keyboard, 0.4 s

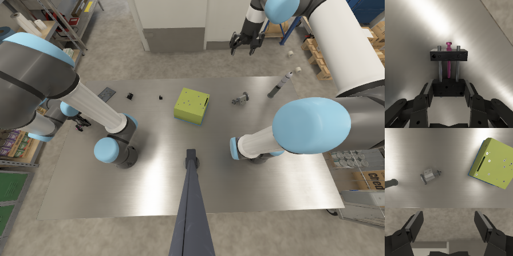R 251 449 601, 0 100 0, -100 0 -3, 85. L -753 806 384, 0 100 0, -72 0 69, 51. Camera 840, 0 92 39, 100 0 0

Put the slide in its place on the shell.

L> d22 r33 w5 e5 x10
